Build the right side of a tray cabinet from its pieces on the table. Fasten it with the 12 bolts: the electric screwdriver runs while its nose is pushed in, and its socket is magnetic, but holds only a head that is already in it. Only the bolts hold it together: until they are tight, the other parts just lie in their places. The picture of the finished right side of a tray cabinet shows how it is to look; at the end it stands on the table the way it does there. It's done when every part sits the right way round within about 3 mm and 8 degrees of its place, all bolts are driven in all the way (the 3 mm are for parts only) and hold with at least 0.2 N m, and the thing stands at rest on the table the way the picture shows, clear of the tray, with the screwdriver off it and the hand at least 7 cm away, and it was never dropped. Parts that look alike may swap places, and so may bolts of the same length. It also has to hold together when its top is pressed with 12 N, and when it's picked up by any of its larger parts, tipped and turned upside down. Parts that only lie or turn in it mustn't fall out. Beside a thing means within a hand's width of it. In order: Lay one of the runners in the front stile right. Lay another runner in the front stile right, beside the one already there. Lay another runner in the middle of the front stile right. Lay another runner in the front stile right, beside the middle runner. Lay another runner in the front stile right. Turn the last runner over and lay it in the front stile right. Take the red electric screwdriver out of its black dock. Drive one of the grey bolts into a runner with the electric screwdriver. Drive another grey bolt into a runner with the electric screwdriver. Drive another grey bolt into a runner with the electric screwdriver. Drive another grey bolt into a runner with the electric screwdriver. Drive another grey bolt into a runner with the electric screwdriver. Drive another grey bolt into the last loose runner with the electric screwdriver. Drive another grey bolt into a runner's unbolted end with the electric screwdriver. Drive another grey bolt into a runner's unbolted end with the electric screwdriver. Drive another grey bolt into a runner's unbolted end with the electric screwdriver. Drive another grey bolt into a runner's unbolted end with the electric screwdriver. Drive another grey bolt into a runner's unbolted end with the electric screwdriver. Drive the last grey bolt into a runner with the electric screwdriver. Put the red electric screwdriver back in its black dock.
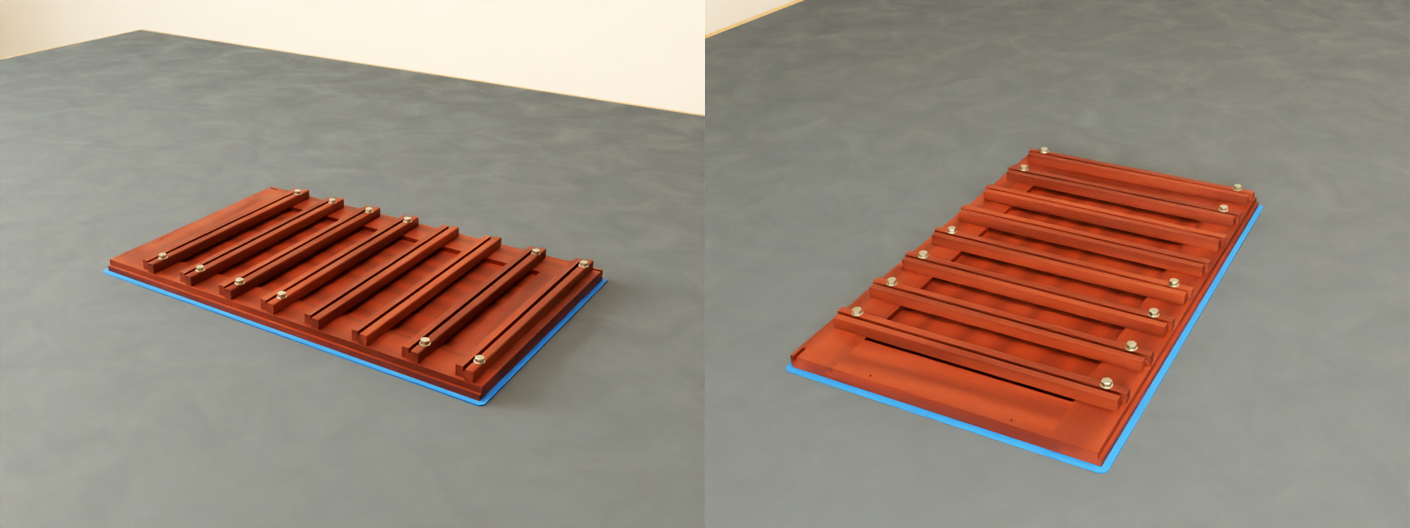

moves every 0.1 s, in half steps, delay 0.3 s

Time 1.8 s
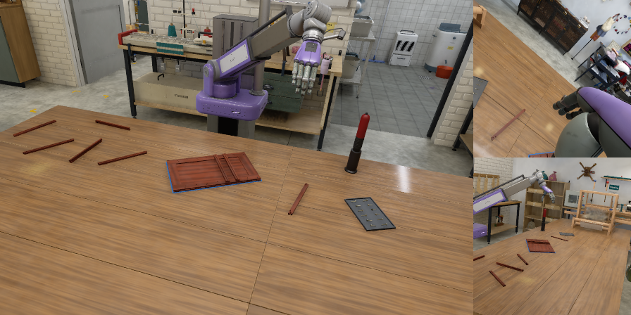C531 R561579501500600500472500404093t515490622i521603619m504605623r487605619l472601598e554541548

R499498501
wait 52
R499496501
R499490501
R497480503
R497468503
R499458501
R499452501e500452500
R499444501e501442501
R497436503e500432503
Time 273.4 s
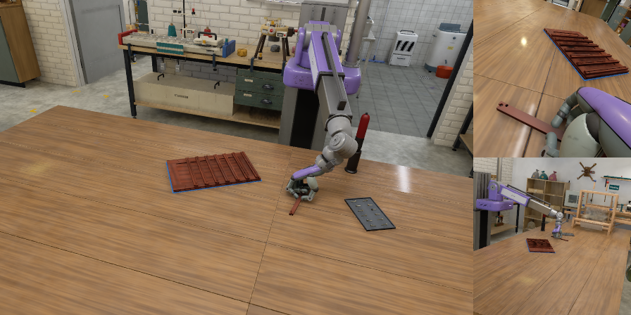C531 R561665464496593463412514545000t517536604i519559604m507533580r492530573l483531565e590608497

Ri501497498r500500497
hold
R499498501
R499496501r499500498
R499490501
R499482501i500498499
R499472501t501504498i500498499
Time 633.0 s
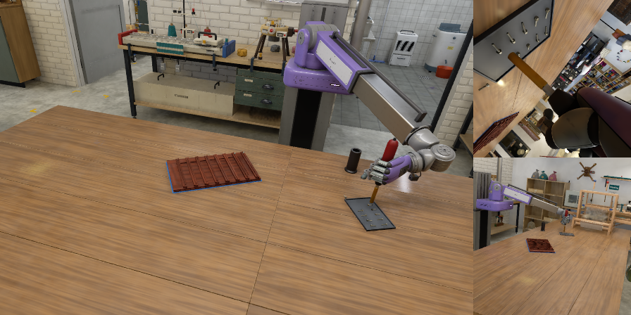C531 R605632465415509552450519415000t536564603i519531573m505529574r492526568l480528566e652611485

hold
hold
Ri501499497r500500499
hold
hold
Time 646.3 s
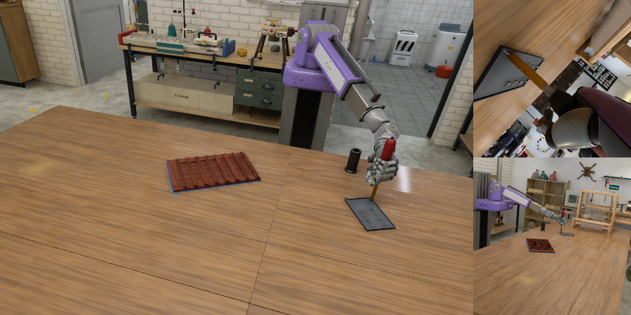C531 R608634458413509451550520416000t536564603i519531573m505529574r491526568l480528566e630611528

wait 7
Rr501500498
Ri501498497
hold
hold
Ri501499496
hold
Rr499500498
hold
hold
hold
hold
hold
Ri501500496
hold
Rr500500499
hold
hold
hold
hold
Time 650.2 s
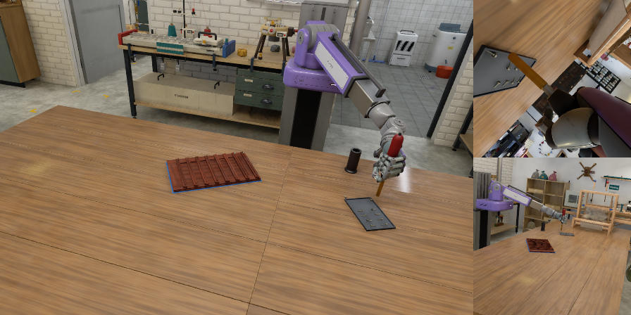C531 R612630457413513452550524417000t536564603i519532574m505529574r492526568l480528566e633606526

R542488515526502495500
R541488516524502496500r500500499
R531492515518502496500
R522494509513502496500
hold
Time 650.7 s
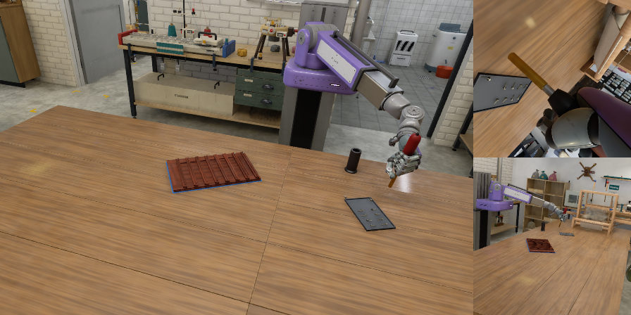C531 R624628459414526456551539423000t536564603i519532574m505529574r492526568l480528566e642595523

R503496503
R497496503501500499500
Rr500501498
hold
Ri501498496
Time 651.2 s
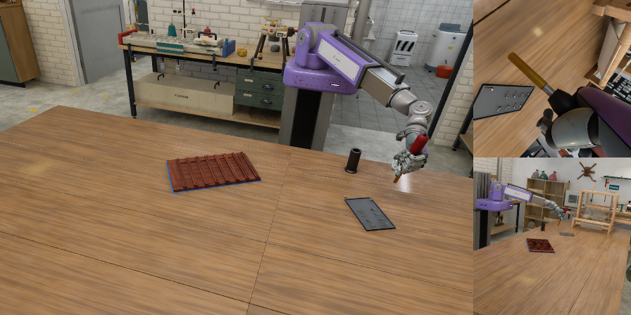C531 R628628461414530459550545426000t536564603i519532574m505529574r492526568l480528566e646591522

hold
hold
hold
hold
Ri501499496r499499499
hold
hold
hold
Rr500500498
hold
hold
Rl501500485
hold
Ri501500496
Rl502501485
hold
hold
hold
Rl502501485
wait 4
Rr501500499
Ri500499497
R499496501
R494494500499504499500
R489490500494510500500
R477488497490518501500r499500499
R470486495487522501500l503501485
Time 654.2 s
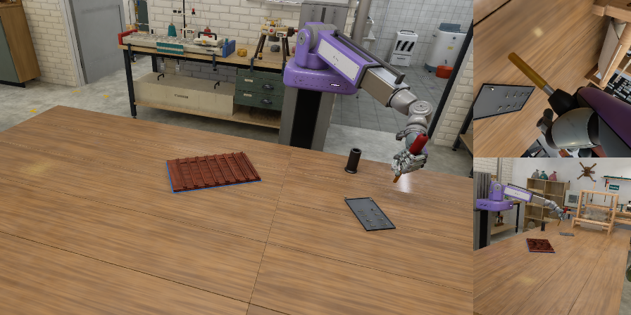C531 R627628461413530460550545426000t536564603i519532573m505529574r492526568l480528566e646591522

R465486495486526503500
R463488497484530504500i501498497
R462490501486532505500r500500498l502501485
R465492504486530505500
R464498509486530508500
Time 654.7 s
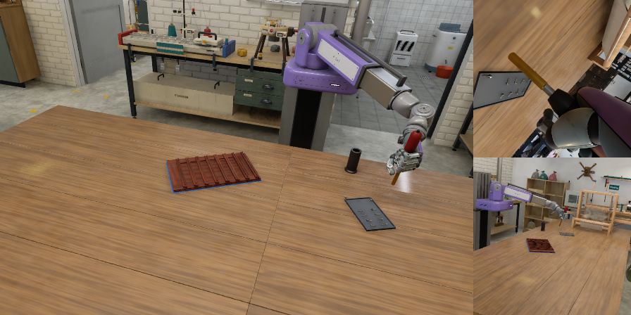C531 R620625460406525475533537413000t536564603i519532574m505529574r492526569l481528566e647593518

R464502512486532508500i501499496
R467506515487532510500
R470506515487532510500
R473510518490528510500
R478514518491526508500
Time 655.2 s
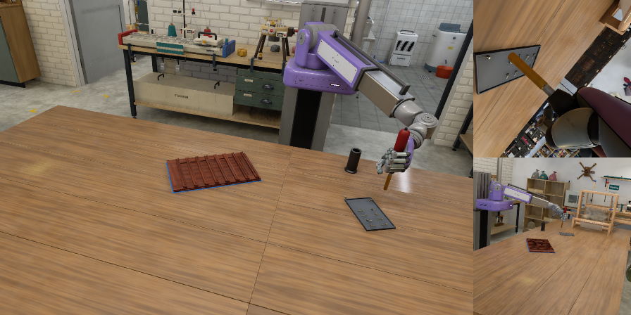C531 R611625463401517498507527404000t536564603i519531574m505529574r492526568l480528566e648599512

R484520515494518506500
R490528510497510503500
R493526504499504501500i501500496l502501486
R497518500
hold
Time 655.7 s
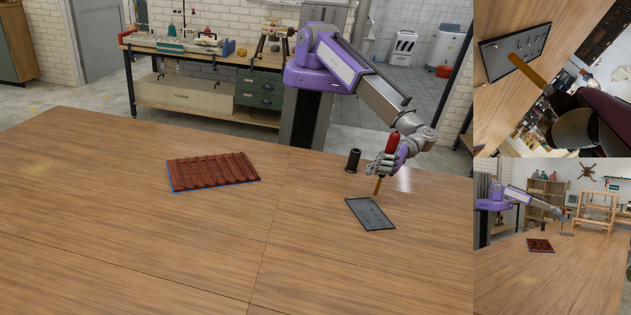C531 R606630467402510515488520403000t536564603i519531574m505529574r492526568l480528566e649608508

hold
hold
Rl501501486
hold
hold
Rl502501486
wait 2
Ri502499497
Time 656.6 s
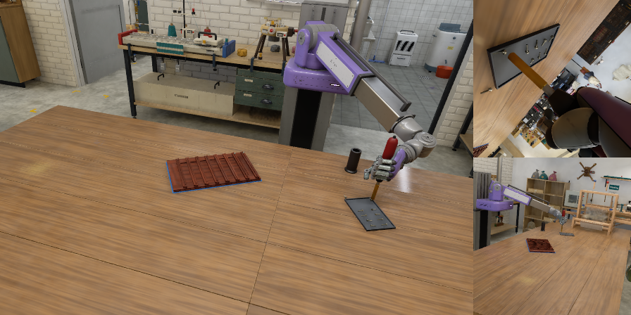C531 R606632466402510515487520403000t536564603i519531573m505529574r491526568l480528566e649610507

hold
hold
Ri501499497
hold
hold
hold
hold
hold
Ri500499496
Rl502501486
hold
Rr499500498
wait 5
Rr500500499
hold
hold
hold
hold
R499498501499502499500
R503498503499512499500
R504498504500522497500
R506498506500530497500
R504500504499532499500i501499497
R503504503500524500500r500500499l502501487
R500508503
R497506508
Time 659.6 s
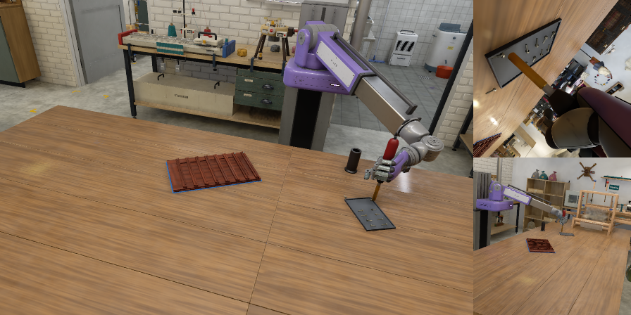C531 R607633468406510533470519407000t536564603i519531573m505529574r491526568l480528566e652611499

R497500511
R498492510
R498488507
R498486507
R498486510
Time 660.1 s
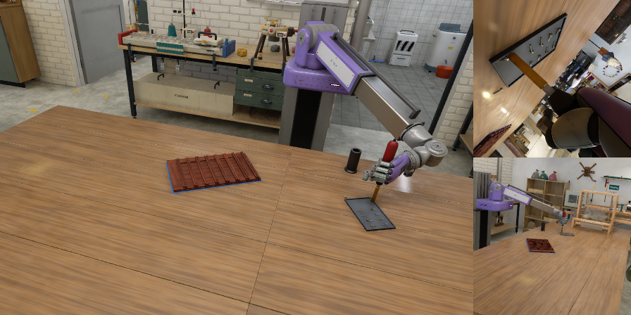C531 R607634469408510537465520408000t536564603i519531574m505529574r492526568l480528566e653613497

R500488514
R501490516r501499498
R501492516
R500494514
R498496510
